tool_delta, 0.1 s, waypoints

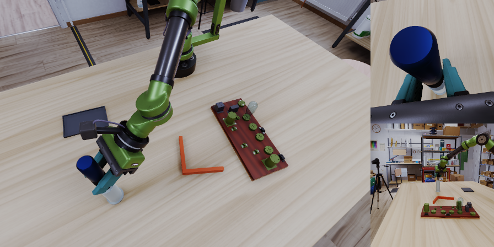R -168 434 133, -59 66 -46, -60 1 80, 36. Camera 588, 6 83 56, 100 -7 0

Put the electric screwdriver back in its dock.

R498500501500500500465
